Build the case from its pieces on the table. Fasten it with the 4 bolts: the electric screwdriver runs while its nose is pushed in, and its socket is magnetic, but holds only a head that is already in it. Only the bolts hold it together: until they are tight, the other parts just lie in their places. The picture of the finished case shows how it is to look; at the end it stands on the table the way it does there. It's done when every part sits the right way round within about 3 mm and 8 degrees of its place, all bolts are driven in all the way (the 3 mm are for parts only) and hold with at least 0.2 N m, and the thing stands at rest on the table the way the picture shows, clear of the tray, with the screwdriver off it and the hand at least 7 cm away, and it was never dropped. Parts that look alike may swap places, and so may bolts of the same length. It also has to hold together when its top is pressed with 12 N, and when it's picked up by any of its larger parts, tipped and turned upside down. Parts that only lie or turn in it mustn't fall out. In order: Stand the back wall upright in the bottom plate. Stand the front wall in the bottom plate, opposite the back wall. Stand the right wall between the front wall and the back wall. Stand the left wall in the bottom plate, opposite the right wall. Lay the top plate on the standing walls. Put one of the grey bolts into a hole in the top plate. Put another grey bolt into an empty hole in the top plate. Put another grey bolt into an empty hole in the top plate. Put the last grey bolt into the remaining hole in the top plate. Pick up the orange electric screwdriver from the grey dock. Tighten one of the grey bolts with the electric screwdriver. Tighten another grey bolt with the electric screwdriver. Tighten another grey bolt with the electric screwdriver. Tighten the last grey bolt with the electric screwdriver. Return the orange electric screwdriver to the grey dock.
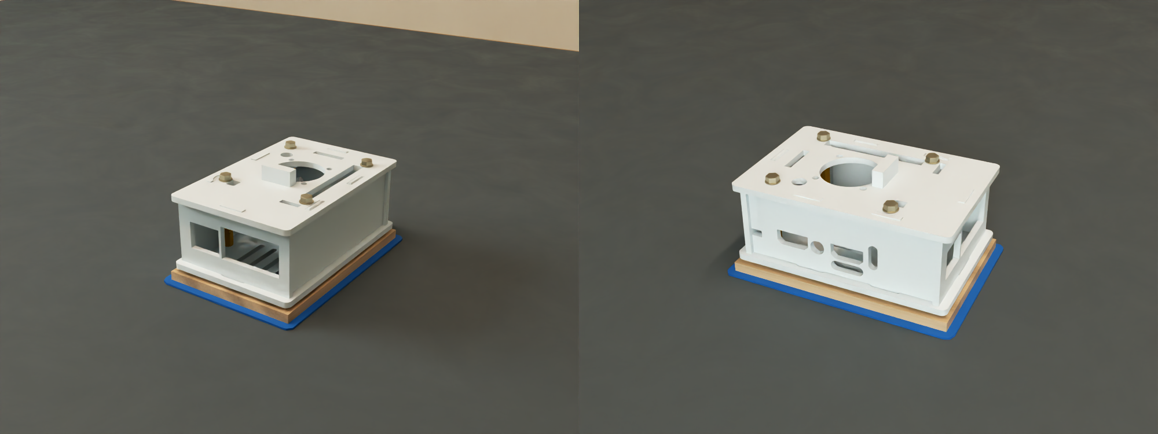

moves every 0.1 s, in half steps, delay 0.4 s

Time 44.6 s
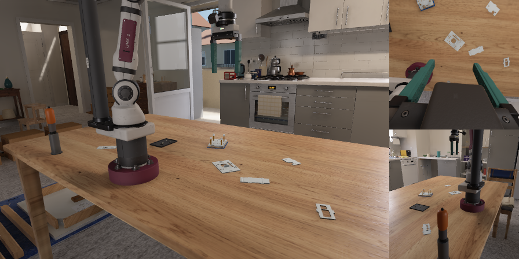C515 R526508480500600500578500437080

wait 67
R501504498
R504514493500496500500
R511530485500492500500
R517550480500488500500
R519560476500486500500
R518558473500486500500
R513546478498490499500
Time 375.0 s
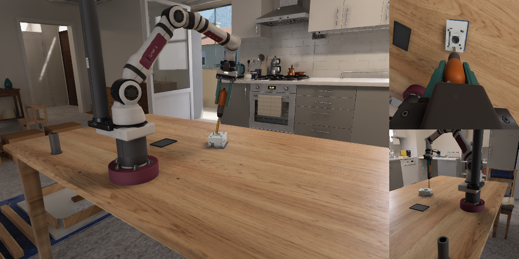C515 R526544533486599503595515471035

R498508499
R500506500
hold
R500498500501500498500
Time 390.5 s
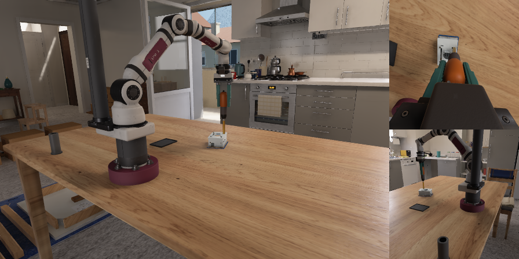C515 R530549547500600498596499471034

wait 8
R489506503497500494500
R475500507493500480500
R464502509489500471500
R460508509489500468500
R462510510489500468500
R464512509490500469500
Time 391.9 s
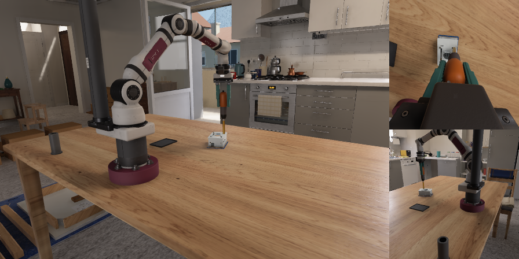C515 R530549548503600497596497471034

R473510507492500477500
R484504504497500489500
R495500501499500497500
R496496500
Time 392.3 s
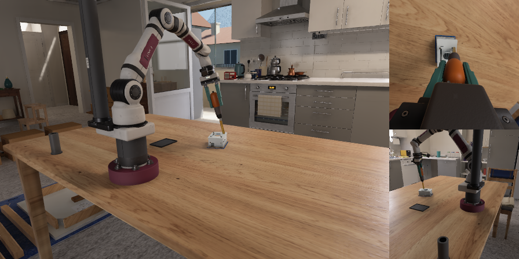C515 R522549550526596490592472472034

hold
hold
hold
hold
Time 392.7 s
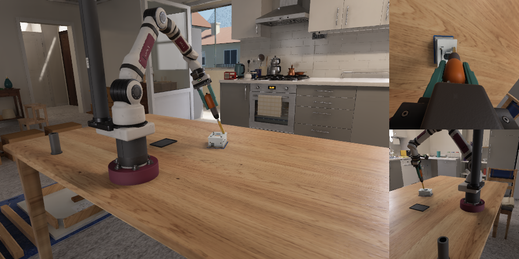C515 R518551551537592487588460473034

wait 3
R500496500
R502490501501500503500
R502484501501500505500
R503480499503500511500
R504480498504500514500
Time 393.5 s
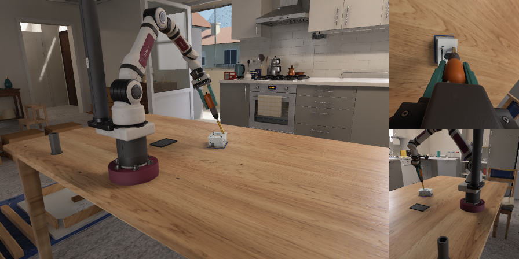C515 R518550551537592487588461473034

R504484498504500514500
R501488498504500516500
R499490497508500523500
R501488498509500528500
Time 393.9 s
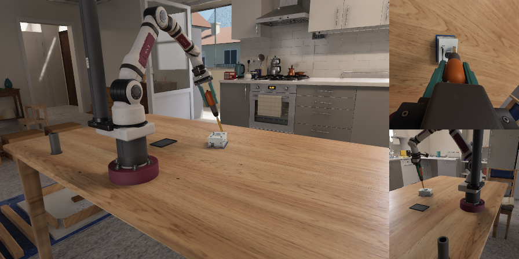C515 R518547551531594488590467472034

R501488498509500528500
R501490498508500526500
R500496500506500517500
R500502500504500509500
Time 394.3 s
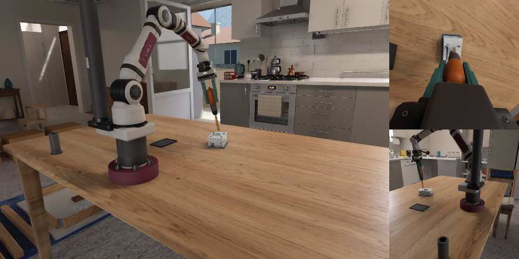C515 R518545550517598493594482471034

R500506500
R501508498
hold
hold
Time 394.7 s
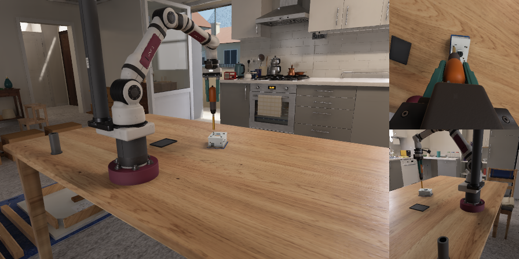C515 R518543550501600498596499471034

R500498500499500502500
hold
hold
hold
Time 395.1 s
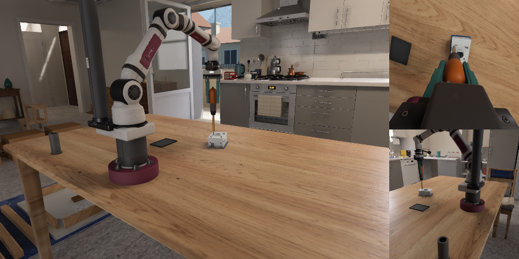C515 R519545550500600498596500471034

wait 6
R499502502
R500504504501500498500
R500506504
R501506503
R500506500
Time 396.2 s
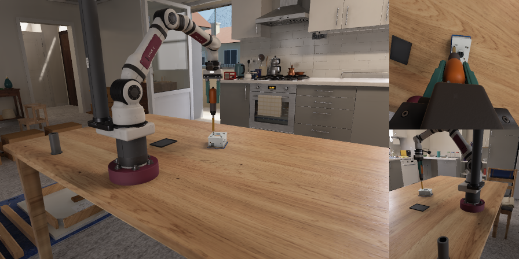C515 R519545550499600498596500471034

R500506500
R500506500
R501506498
R501508498
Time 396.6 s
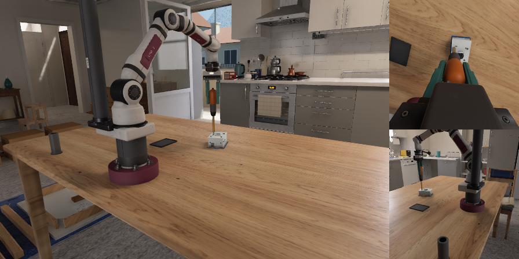C515 R519546551500600498596499471034

R501508498
R501510498
R500510500
R500510500500500500500
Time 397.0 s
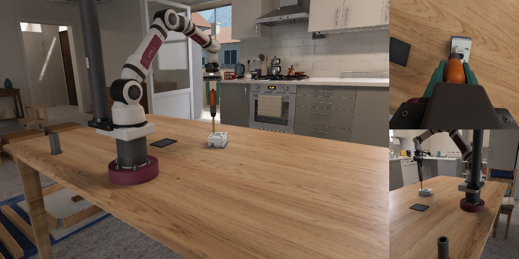C515 R519547551500600499596499471034

hold
R498510499
hold
hold
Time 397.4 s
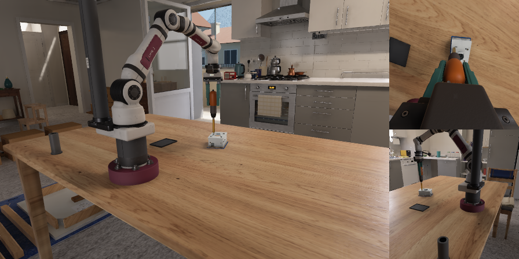C515 R519548551500600499596500471034

hold
R500508500
hold
hold
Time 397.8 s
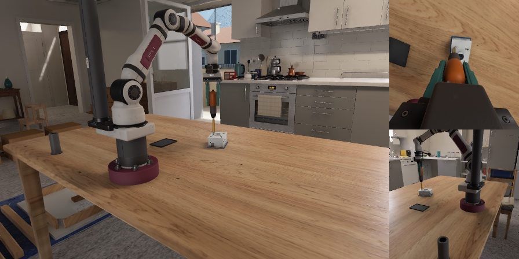C515 R519548551500600499596499471034

hold
R500508500
hold
hold
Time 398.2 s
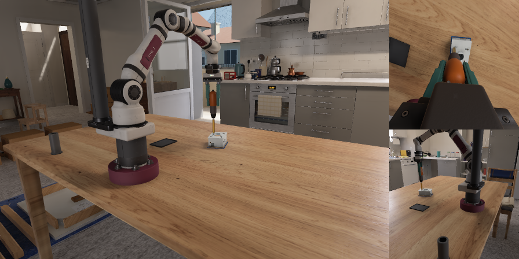C515 R519548551500600499596499471034

R500508500
hold
hold
R498508499
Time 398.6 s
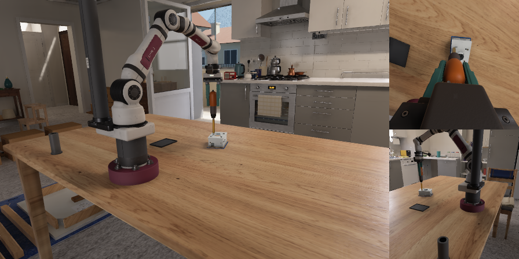C515 R519548551500600499596500471034

hold
R500510500
hold
hold
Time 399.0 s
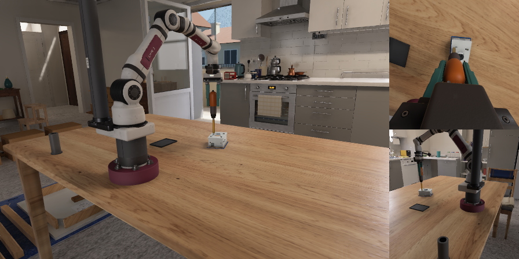C515 R519548551500600499596500471034

R500510500
hold
hold
hold
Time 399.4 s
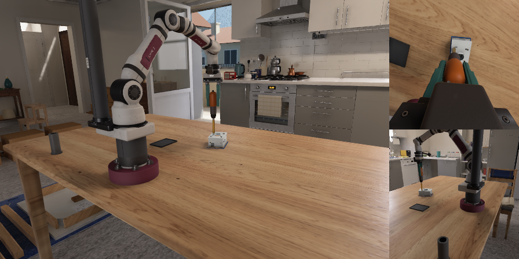C515 R519548551500600499596500471034

hold
hold
hold
hold
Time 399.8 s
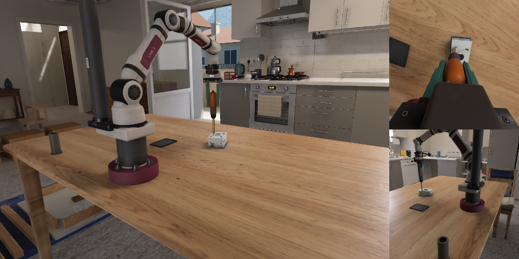C515 R519549551500600499596500471034

hold
hold
R500508500
hold
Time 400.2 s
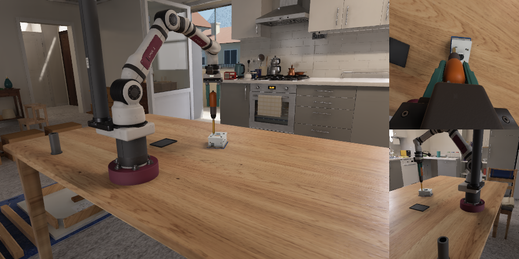C515 R519549551500600499596500471034

hold
hold
hold
hold
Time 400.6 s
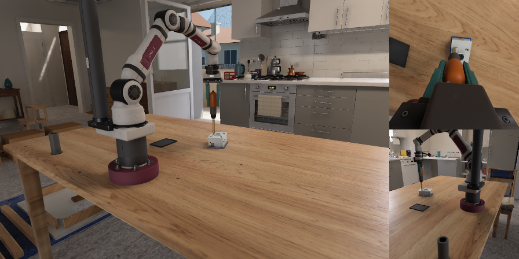C515 R519549551500600499596500471034

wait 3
R512506495503500511500
R527500490507500525500
R536502486509502533500
R538506487510500534500
R538510490510500534500
R537512492510500531500
R526512494509502521500
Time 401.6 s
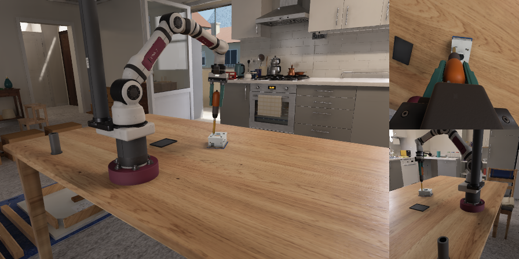C515 R522548550488599502595512471034

R514506496506502510500
R507500500502500504500
R504498500
hold
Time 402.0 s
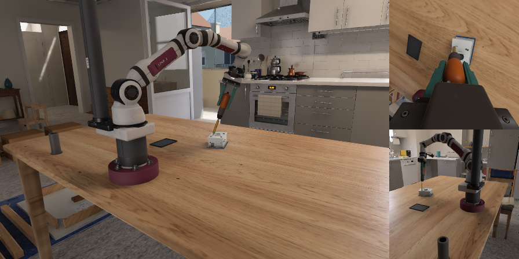C515 R530549547465593508589536473034

hold
hold
hold
hold
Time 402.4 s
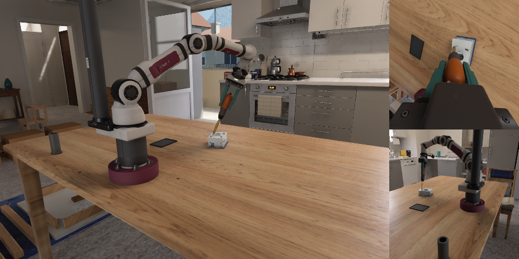C515 R531549547462592509588539473034

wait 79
R499490502502500497500
R496480502500500493500
R491476504499500490500
R483480506498496492500
R469486510501490494500
R453490517503486495500
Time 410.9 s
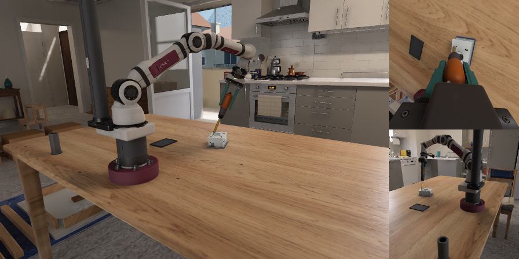C515 R531548547464593510589537473034

R433488524505480496500
R416484530507474495500
R408484532507470495500
R405484533507468495500
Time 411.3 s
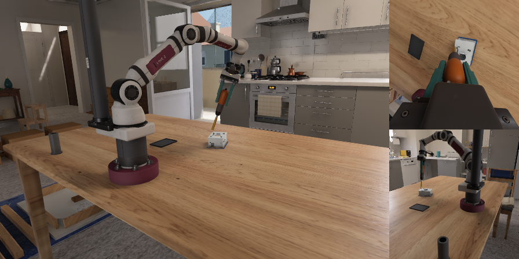C515 R526545549470595508592532477034

R401484531507468495500
R401484528507468495500
R404484525507470495500
R414484524507472495500
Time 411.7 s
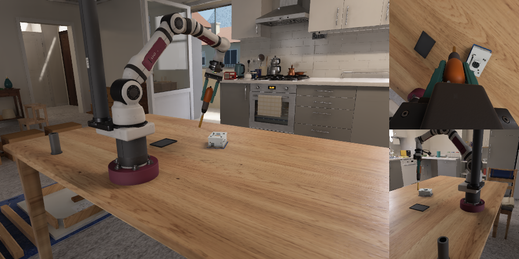C515 R508543555473596507596528496034

R433488519506478497500
R454492512503484499500
R458492508503486499500
R452490507504484498500
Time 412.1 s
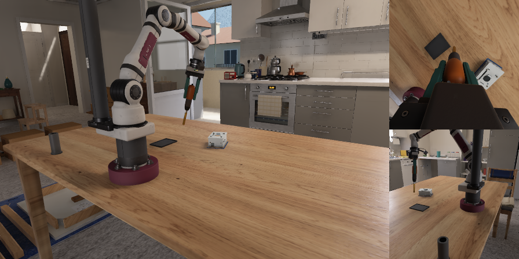C515 R488540561476597507596522519034

R434488510505478496500
R416486514506470494500
R405486512506468494500
R404486509505468496500
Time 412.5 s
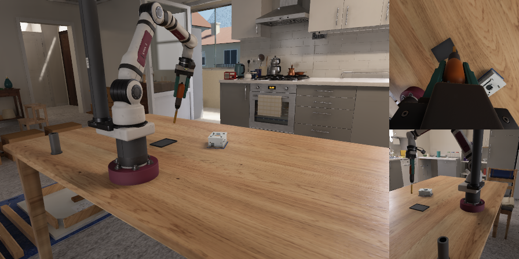C515 R477538563477597507593519532034

R421488505504472498500
R441490503504478498500
R454492503503484499500
R458492501503486499500
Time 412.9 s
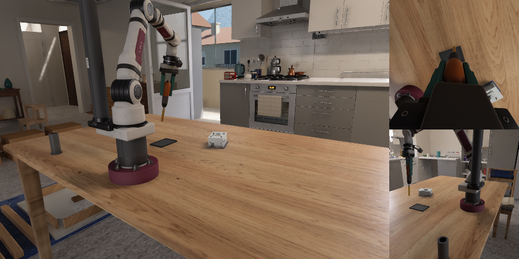C515 R460536565481598506585513551034

R443490499504480498500
R421488500505474496500
R407486497503468495500
R402486494503466495500
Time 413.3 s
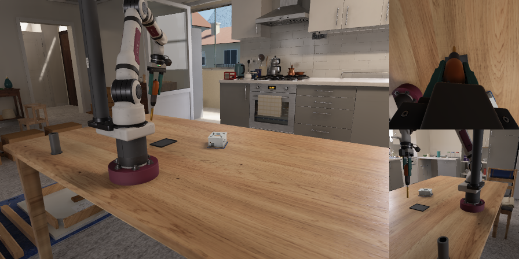C515 R447534566483598505577510564034

R412488493504470498500
R427490495504476498500
R446492497503482499500
R461494496501486498500
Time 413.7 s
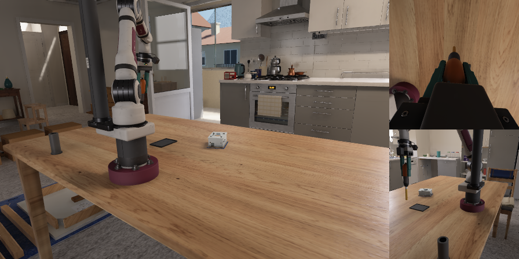C515 R430532565486599504563505578034

R456494493501484498500
R439494490502478497500
R420492486502472497500
R405492480502468497500
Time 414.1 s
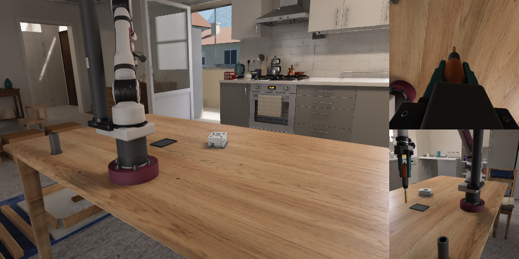C515 R416530564488599504549502587034

R404490479502468497500
R411490478502470497500
R429492482501476498500
R450496487500484500500
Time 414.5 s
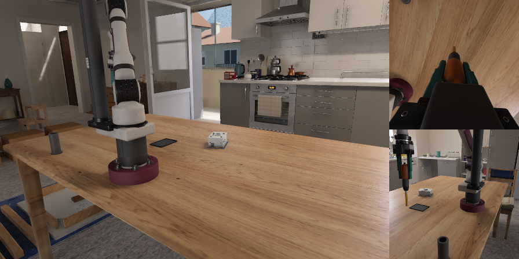C515 R403529562491599504534500594034

R459496488500486500500
R455496486501486498500
R440494477501480498500
R423494462499474497500
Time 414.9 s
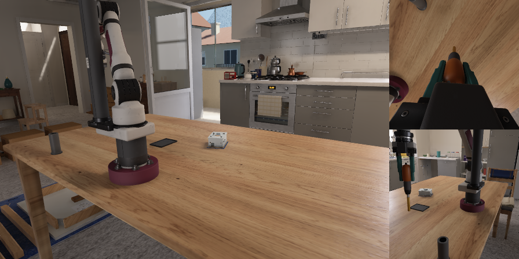C515 R386528557493600503515498599034

R414496453500468496500
R411498446500468496500
R415504439499468497500
R421508433499468497500
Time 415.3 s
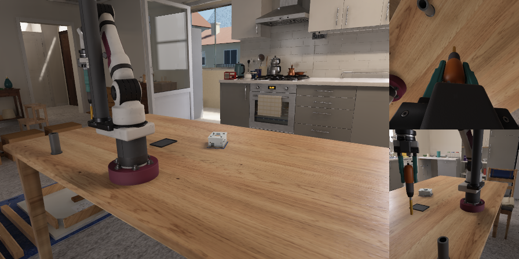C515 R375527553495600503502497600034

R428506433499468497500
R432504438499472497500
R444506449498478499500
R458510464498484499500
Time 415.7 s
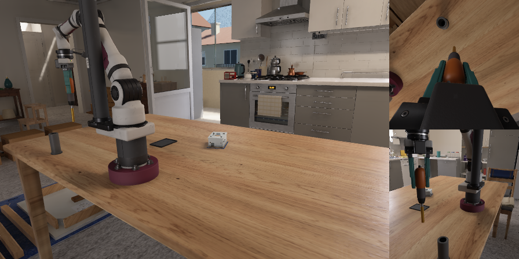C515 R357528541498600502479498598034

R474518478498488499500
R486528488
R494544494
R499558497500498500500
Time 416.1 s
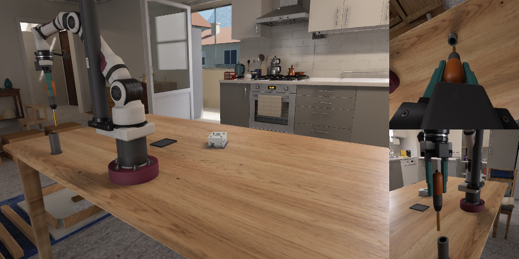C515 R344530529501600501461499592034

R503564499
R502562501
R499558502
R500554500
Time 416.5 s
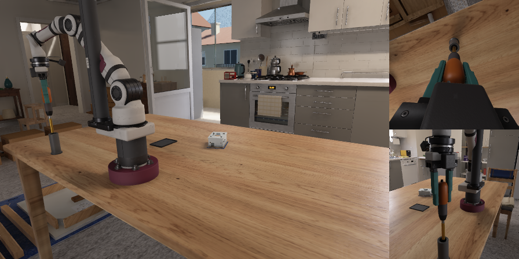C515 R341537527501600501457500590034

R500544500
R500536500
R500522500
R500514500
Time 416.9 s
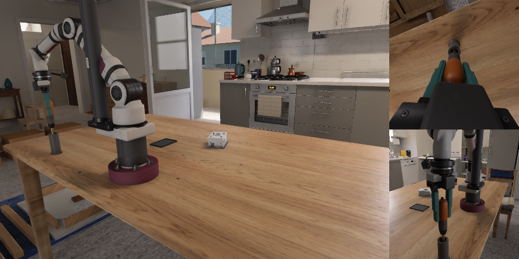C515 R341551527501600501456500590034

R500508500
hold
R499502497
hold
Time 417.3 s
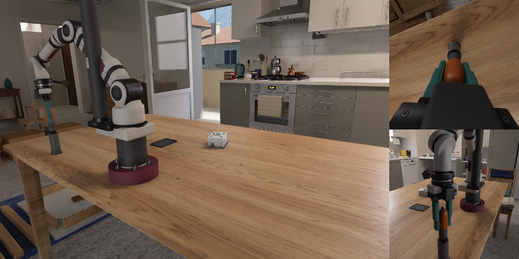C515 R341558527501600501456499590034

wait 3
R499504497497500501518
R498502499
R500500500500500500500
R501494498500500500500
R501484498
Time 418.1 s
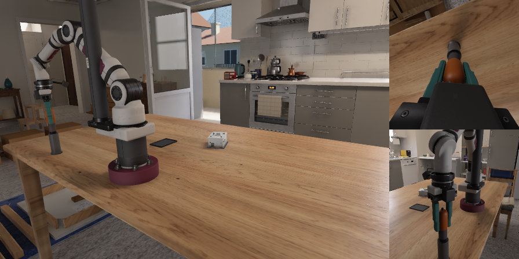C515 R342558527502600502456499590034

R500466500497500501500
R500448500
R498432499
R500428500
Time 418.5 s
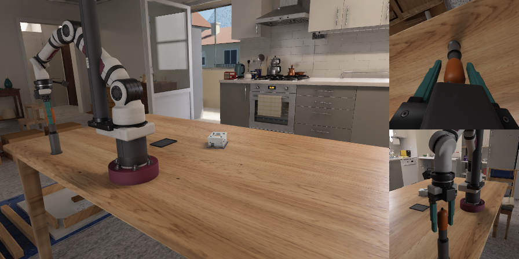C515 R342558527502600502456499590052

R500432500
R503444499
R501462498
R500478500
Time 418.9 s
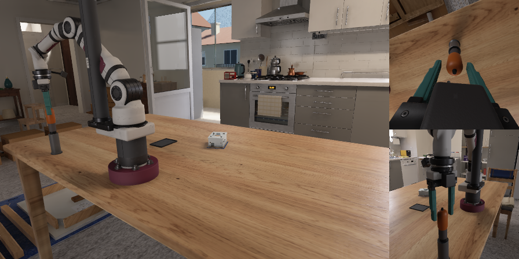C515 R341546527501600501456500590052

R500490500500500500500
hold
hold
hold
